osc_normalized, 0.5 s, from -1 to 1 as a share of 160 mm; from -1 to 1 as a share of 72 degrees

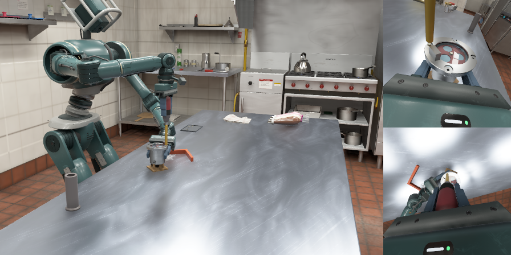R 514 -190 246, 1 -1 -100, -11 -99 1, 36. L 473 -197 61, 13 -94 -30, -99 -14 0, 63. Base. Camera 1095 -1598 553, -31 92 -24, 95 32 1

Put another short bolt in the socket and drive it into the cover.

[0.000, 0.000, 0.000, 0.000, 0.000, 0.000, 1.00, 0.000, 0.000, 0.000, 0.000, 0.000, 0.000, 0.04, 0.000, 0.000, 0.000]
